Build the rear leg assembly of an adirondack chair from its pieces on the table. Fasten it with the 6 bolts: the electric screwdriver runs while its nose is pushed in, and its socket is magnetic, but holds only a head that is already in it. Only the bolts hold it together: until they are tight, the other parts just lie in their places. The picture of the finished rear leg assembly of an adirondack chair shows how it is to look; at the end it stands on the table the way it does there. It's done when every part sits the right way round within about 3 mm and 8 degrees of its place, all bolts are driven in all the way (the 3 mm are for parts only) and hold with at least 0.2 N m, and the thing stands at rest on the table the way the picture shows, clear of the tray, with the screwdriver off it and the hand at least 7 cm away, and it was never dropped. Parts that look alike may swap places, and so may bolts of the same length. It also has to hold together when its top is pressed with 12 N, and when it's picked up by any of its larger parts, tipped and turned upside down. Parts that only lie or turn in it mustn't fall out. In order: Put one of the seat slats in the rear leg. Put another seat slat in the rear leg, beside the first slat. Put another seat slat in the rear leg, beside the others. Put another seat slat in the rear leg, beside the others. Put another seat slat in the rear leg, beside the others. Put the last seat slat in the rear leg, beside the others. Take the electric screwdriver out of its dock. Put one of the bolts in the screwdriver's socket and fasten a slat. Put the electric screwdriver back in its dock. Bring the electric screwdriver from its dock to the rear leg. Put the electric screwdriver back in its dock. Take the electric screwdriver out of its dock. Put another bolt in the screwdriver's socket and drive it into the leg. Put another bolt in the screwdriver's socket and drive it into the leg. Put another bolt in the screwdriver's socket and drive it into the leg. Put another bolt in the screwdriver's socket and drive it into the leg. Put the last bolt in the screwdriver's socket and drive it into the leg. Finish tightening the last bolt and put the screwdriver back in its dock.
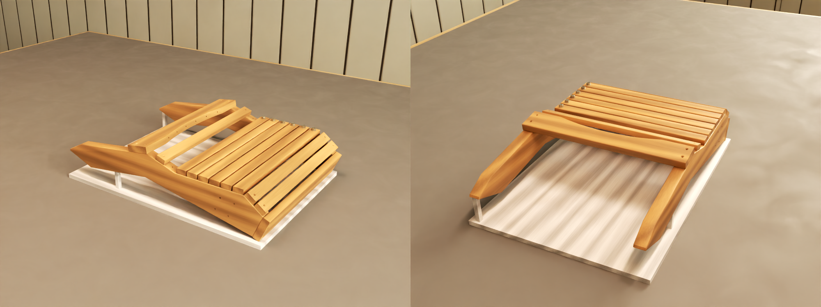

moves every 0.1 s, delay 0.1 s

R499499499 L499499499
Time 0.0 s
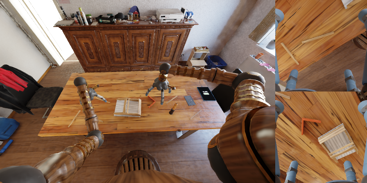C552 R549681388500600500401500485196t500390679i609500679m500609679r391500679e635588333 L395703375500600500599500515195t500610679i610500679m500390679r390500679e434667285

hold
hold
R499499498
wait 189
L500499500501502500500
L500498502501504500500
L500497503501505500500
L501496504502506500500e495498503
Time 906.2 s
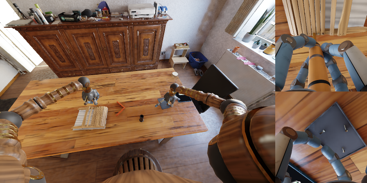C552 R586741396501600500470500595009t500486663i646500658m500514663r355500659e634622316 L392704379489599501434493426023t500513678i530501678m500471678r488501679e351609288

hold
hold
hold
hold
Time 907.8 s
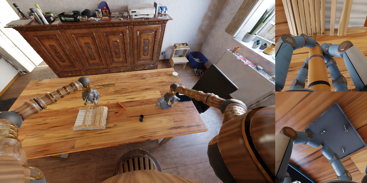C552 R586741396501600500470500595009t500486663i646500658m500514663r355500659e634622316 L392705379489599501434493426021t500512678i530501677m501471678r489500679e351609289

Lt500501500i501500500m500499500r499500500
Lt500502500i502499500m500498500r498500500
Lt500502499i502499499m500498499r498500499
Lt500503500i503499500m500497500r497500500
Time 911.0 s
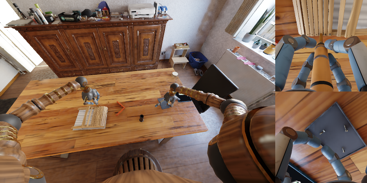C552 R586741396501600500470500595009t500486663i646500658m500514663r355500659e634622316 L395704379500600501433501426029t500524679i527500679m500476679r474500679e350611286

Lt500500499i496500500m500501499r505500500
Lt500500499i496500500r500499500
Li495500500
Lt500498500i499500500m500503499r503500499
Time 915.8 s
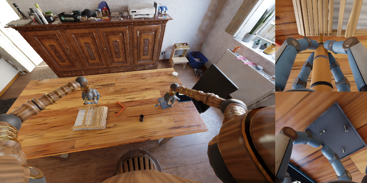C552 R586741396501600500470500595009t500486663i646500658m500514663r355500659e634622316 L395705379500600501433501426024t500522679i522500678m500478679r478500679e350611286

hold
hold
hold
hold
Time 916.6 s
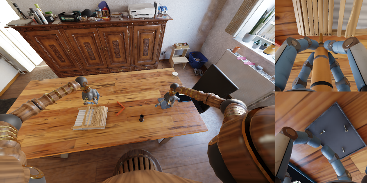C552 R586741396501600500470500595009t500486663i646500658m500514663r355500659e634622316 L395705379500600501433501426024t500522679i522500678m500478679r478500679e350611286

hold
hold
hold
hold
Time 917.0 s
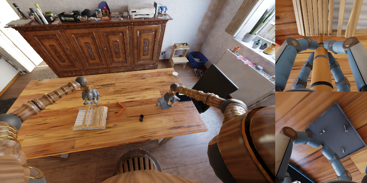C552 R586741396501600500470500595009t500486663i646500658m500514663r355500659e634622316 L395705379500600501433501426024t500522679i522500678m500478679r478500679e350611286

hold
L500507499
L500517499m498518490
L500517499r519500490
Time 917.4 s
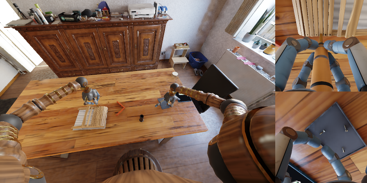C552 R586741396501600500470500595009t500486663i646500658m500514663r355500659e634622317 L395706379500600501433501426024t500522678i522500678m499478679r478501679e351611286

Lm502519489
L499508498i484508491
L500498498m511516491
L500494498
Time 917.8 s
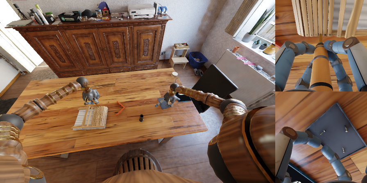C552 R586741397501600500470500595009t500486663i646500658m500514663r355500659e633622317 L394706380499600501434500425022t500522678i521489677m491480677r482510677e351612287

R500498498 Li483509491m506517490r515491491
Li483507491r515492491
Lm504518491r515493492
Lm504518490
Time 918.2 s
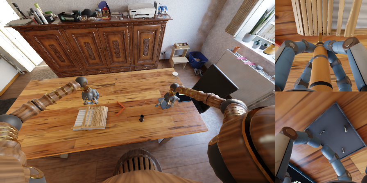C552 R586741396501600500470500595009t500486663i646500658m500514663r355500659e634622316 L395705379499600501433501426023t500522679i522490677m493480678r482509677e351611286

Li482506490r515494491
Lm504518490
Li482505490r515495491
Lm503518490
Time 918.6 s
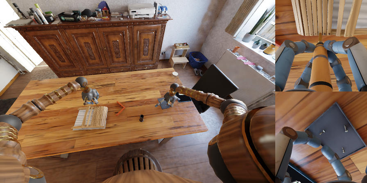C552 R586741396501600500470501595009t500486663i646500658m500514663r355500659e634622316 L395705379499600502433501426022t500522679i522490677m492480678r482509677e351611285

hold
hold
R500499499 Lt501488494i483505491r515495492
Lt501488494
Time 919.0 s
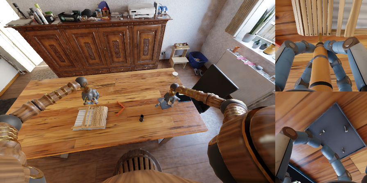C552 R586741396501600500470501595009t500486663i646500658m500514663r355500659e634622316 L395705379499600501433501426022t500522679i521489677m491480678r482510677e351611285

Lt501488494
Lt501488493i483504491r515496491
Lt501488493m503518490
Lt501488493
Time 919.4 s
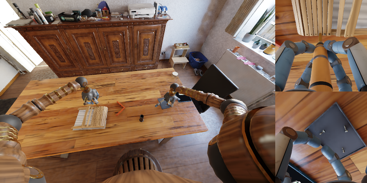C552 R586741396501600500470501595009t500486663i646500658m500514663r355500659e634622316 L395705379499600501433501426022t500522679i521489677m491480678r482510677e351611285

Lt501488494
Lt501488494
Lt501488494
Lt501488493i484504491r515496491
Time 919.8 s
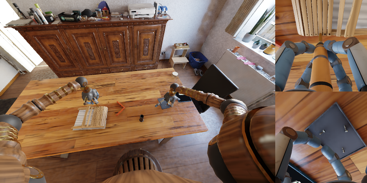C552 R586741396501600500470501595009t500486663i646500658m500514663r355500659e634622316 L395705378499600501433500426022t500522679i520488677m490480678r482511677e351611286

Lt501488493
Lt501488493
Lt501489494
Lt501489494
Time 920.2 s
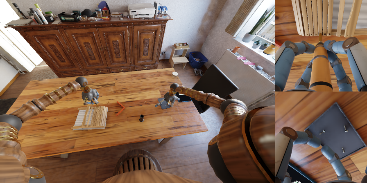C552 R586741396501600500470501595009t500486663i646500658m500514663r355500659e634622316 L395705378499600501433500426022t500522678i520488677m490480678r482511677e351611286

Lt501489494
Lt501488494
Lt501488494m503518490r514497492
Lt501489494
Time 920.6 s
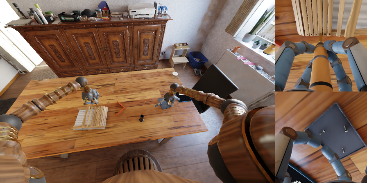C552 R586741396501600500470501595009t500486663i646500658m500514663r355500659e634622316 L395705378499600501433500426022t500522679i520488677m490480677r482511677e351611286

Lt501488494
Lt501488494i485504492
Lt501488493
Lt501488493
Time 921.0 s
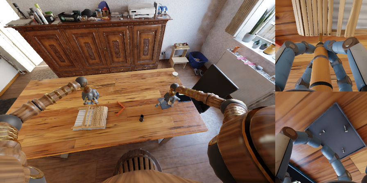C552 R586741396501600500470501595009t500486663i646500658m500514663r355500659e634622316 L395705378500600501433500426021t500522679i520488677m489481677r482512677e351611286

Lt501488494
Lt501488494
Lt501488494
Lt501488494
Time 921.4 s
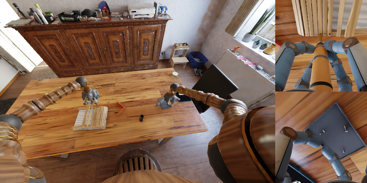C552 R586741396501600500470501595009t500486663i646500658m500514663r355500659e634622316 L395705378500600501433500426021t500522679i520488677m489481677r482512677e351611286

Lt501488494
Lt501488494
Lt501488494
Lt501488494
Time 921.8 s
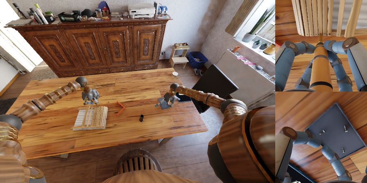C552 R586741396501600500470501595009t500486663i646500658m500514663r355500659e634622316 L395705378500600501433500426021t500522679i520488677m489481677r482512677e351611286

Lt501488494
Lt501488494
Lt501488494
Lt501488494
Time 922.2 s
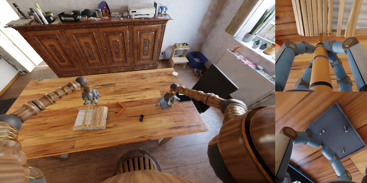C552 R586741396501600500470501595009t500486663i646500658m500514663r355500659e634622316 L395705378500600501433500426021t500522679i520488677m489481677r482512677e351611286

Lt501488493i485504492
Lt501488493
Lt501488494
Lt501489494
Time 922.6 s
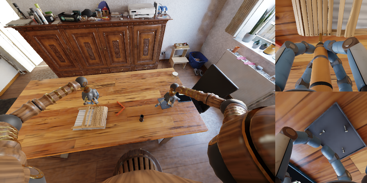C552 R586741396501600500470501595009t500486663i646500658m500514663r355500659e634622316 L395705378500600501433500426021t500522679i520488677m489481677r482512677e351611286

Lt501491495i488504494m504514492r511497494
L500498499t501492495i491505495m504512493r509496495
L500498499501500500500t501493496i492506496m505510494r507495496
L499498500t501494497i493506497m505509496r506494497
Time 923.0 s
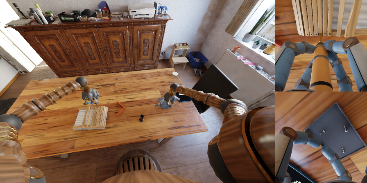C552 R586741396501600500470501595009t500486663i646500658m500514663r355500659e634622316 L395705379500600501433501426022t500522679i520488677m489481677r482511677e351611286

L499499499501500500500t501494497i493506497m505508496
Lt501495497r505494497
L500500500t501495498i493506497r505495498
L500500500t501495498i493506497m504507497r504495498
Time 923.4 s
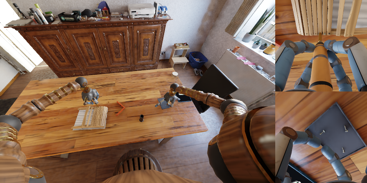C552 R586741396501600500470500595009t500486663i646500658m500514663r355500659e634622316 L394705379499600502433501426023t500523679i522490678m492480678r482510677e350612285

Lt501495498
Lt501495497i493505497r504495498
Lt501495497
Lt501495498
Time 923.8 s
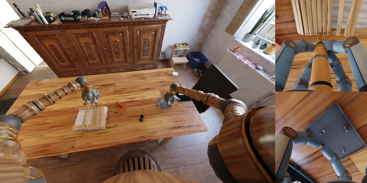C552 R586741396501600500470500595009t500486663i646500658m500514663r355500659e634622316 L394705379499600502433501426024t500523679i523491678m493480678r481509677e350612285

Lt501495498i493505497m503507497
Lt501495498
Lt501495497
Lt501495498
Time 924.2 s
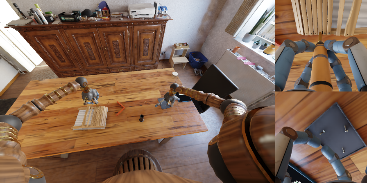C552 R586741396501600500470500595009t500486663i646500658m500514663r355500659e634622316 L394705379499600502433501426024t500523679i523491678m493480678r481509677e350612285

Lt501497498i495503498m502504498r503497499
Lt500499500i499501500m500501500r501499500
Lt500501500i501500500m500499500r499500500
Lt500501500i501500500m500499500r498500500
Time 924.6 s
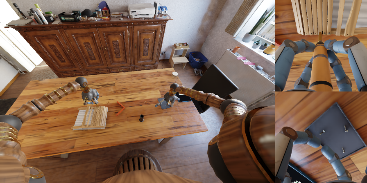C552 R586741396501600500470500595009t500486663i646500658m500514663r355500659e634622316 L394704379499600502433501426026t500524680i524491679m493479679r481509678e350612285

Lt500502500i502500500m500498500r498500500
Lt500503500i503501500m500497500r497500500
Lt500505500i506503500m502493500r493497500
Li504506500m505494500r493494501
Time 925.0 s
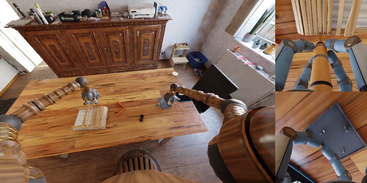C552 R586741396501600500470500595009t500486663i646500658m500514663r355500659e634622316 L394705379499600502433501426031t500527679i526491678m493476679r478509678e350612285

Li502506500m505495500r494493501
Lt500500499i500505500m504498500r497495501
Li500503500
Li500502500m502500500r499498500
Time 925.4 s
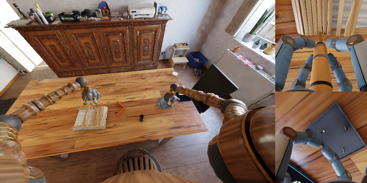C552 R586741396501600500470500595009t500486663i646500658m500514663r355500659e634622316 L394705379499600502433501426039t500529679i529498678m498471679r472502678e350612285

hold
L500501498
L501501498499500499500
hold
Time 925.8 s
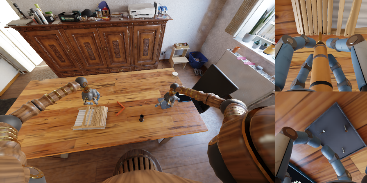C552 R586741396501600500470500595009t500486663i646500658m500514663r355500659e634622316 L394705379499600502433501426039t500529678i529499678m500471679r471500678e350612285

L501500499499500499500
L500500499
hold
hold
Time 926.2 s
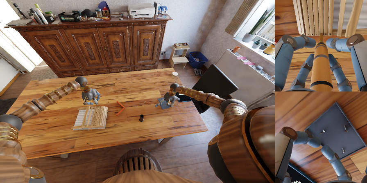C552 R586741396501600500470500595009t500486663i646500658m500514663r355500659e634622316 L395705379501600501433501426039t500529678i529499678m500471679r471500678e351612286

Lt500496500i496501500m500504500r504500500
hold
Lt500496500i496500500m500505500r504500500
Lt500496500i496500500m500505500r504500500
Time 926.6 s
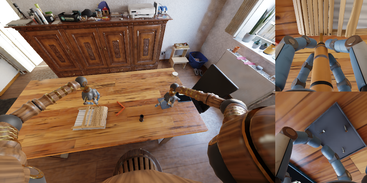C552 R586741396501600500470500595009t500486663i646500658m500514663r355500659e634622316 L395704379501600501433501426032t500526678i526500679m500474679r474500679e351612286

Lt500496500i496500500m500505500r504500500
Lt500501500i495500500m500505500r505500500
Lt500499499i498500499m500503499r502500499
Lt500490495i486500493m500514492r514500493
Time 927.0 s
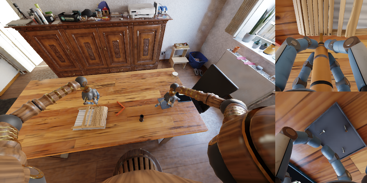C552 R586741396501600500470500595009t500486663i646500658m500514663r355500659e634622316 L395704379501600501433501426028t500525679i523500679m500477680r477500679e351612286

Lt500481490i476500485m500525484r524500485
Lt500478487i470500480m500531479r530500480
Lt500479488i471500481m500530480r529500481
hold
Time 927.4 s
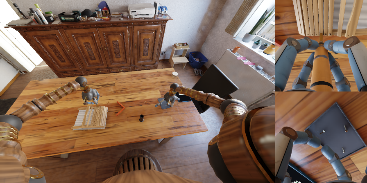C552 R586741396501600500470500595009t500486663i646500658m500514663r355500659e634622316 L395705379501600501433501426024t500522678i522500678m500479678r478500678e351612286

hold
hold
hold
hold
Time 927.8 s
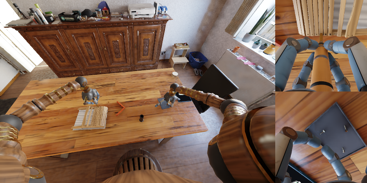C552 R586741396501600500470500595009t500486663i646500658m500514663r355500659e634622316 L395705379501600501433501426024t500522678i522500678m500479678r478500678e351612286

hold
hold
hold
hold
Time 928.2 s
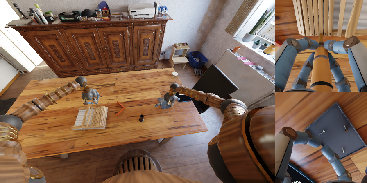C552 R586741396501600500470500595009t500486663i646500658m500514663r355500659e634622316 L395705379501600501433501426024t500522678i522500678m500479678r478500678e351612286

hold
hold
hold
hold
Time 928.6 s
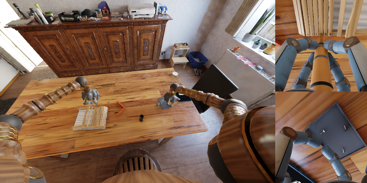C552 R586741396501600500470500595009t500486663i646500658m500514663r355500659e634622316 L395705379501600501433501426024t500522678i522500678m500479678r478500678e351612286

hold
hold
hold
hold
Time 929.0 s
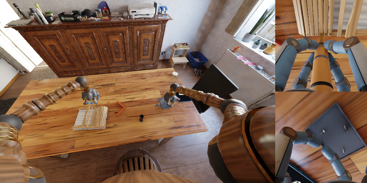C552 R586741396501600500470500595009t500486663i646500658m500514663r355500659e634622316 L395705379501600501433501426024t500522678i522500678m500479678r478500678e351612286

hold
hold
hold
hold
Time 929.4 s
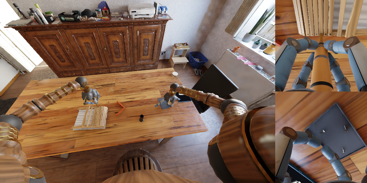C552 R586741396501600500470500595009t500486663i646500658m500514663r355500659e634622316 L395705379501600501433501426024t500522678i522500678m500479678r478500678e351612286

hold
hold
hold
hold
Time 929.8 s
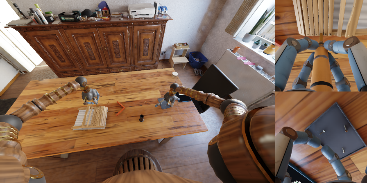C552 R586741396501600500470500595009t500486663i646500658m500514663r355500659e634622316 L395705379501600501433501426024t500522678i522500678m500479678r478500678e351612286

hold
hold
hold
hold
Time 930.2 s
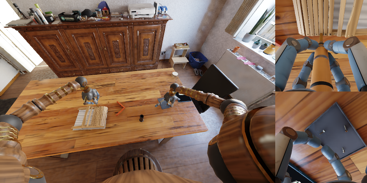C552 R586741396501600500470500595009t500486663i646500658m500514663r355500659e634622316 L395705379501600501433501426024t500522678i522500678m500479678r478500678e351612286

hold
hold
Lr529501482
hold
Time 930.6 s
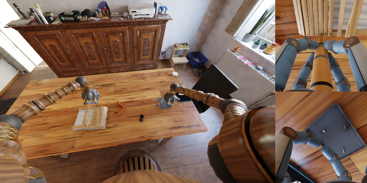C552 R586741396501600500470500595009t500486663i646500658m500514663r355500659e634622316 L395705379501600501433501426024t500522678i522500678m500479678r478500678e351612286

hold
hold
Li471501482
hold
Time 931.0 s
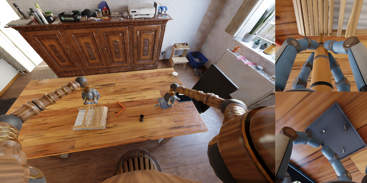C552 R586741396501600500470500595009t500486663i646500658m500514663r355500659e634622316 L395705379501600501433501426024t500522678i522500678m500479678r478500678e351612286

hold
hold
hold
hold
